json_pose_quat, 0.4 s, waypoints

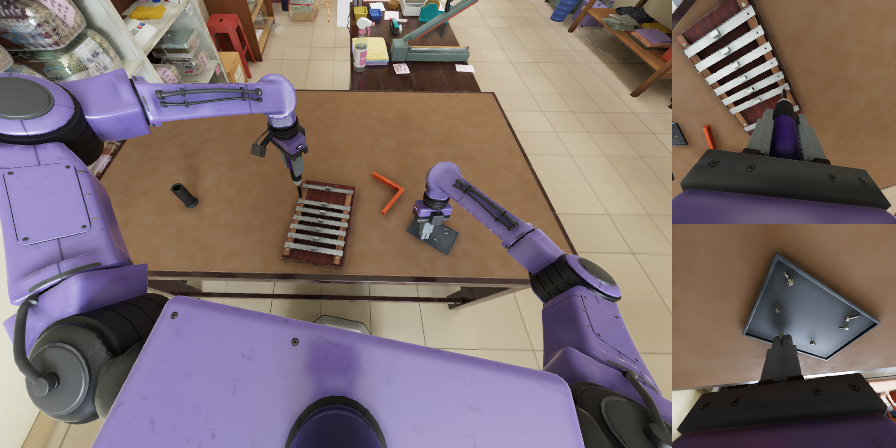R 490 -209 22, -33 -8 -94, 24 -97 0, 2. L 539 215 197, 2 -1 -100, 58 81 1, 31. Base. Camera 115 12 690, 47 9 -88, 19 -98 0
{"right": {"position": [0.490, -0.209, 0.022], "rotation": [0.021, 0.978, 0.121, -0.170], "gripper": 0.002}, "left": {"position": [0.539, 0.215, 0.197], "rotation": [0.009, 0.304, 0.952, 0.000], "gripper": 0.031}, "base": [0.000, 0.000, 0.000]}

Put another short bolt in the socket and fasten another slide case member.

{"right": {"position": [0.491, -0.207, 0.108], "rotation": [0.021, 0.977, 0.121, -0.172], "gripper": 0.000}, "left": {"position": [0.538, 0.215, 0.198], "gripper": 0.021}}
